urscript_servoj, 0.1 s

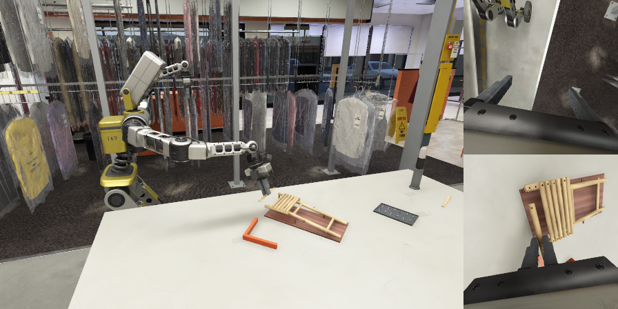R joints 80 52 -83 57 65 -73 -32, 591 -505 99, 26 -30 -92, 59 -70 40, 11. L joints -7 128 23 80 127 -108 7, 361 439 416, 0 0 -100, -1 100 0, 110. Torso joints 346. Base. Camera 205 -1428 630, 23 91 -34, 97 -25 -2
servoj([1.4028, 0.9059, -1.4443, 0.9869, 1.1382, -1.2734, -0.5619]) # right
rq_move(230) # right
servoj([-0.1167, 2.2328, 0.4065, 1.3972, 2.2094, -1.8841, 0.1160]) # left
rq_move(0) # left
set_torso([0.346])
set_base([0.000, 0.000, 0.0000])

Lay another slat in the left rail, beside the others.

servoj([1.4033, 0.9119, -1.4440, 0.9971, 1.1372, -1.2743, -0.5580]) # right
rq_move(232) # right
servoj([-0.1099, 2.2300, 0.4053, 1.4018, 2.2082, -1.8857, 0.1183]) # left
set_base([0.032, 0.000, 0.0003])
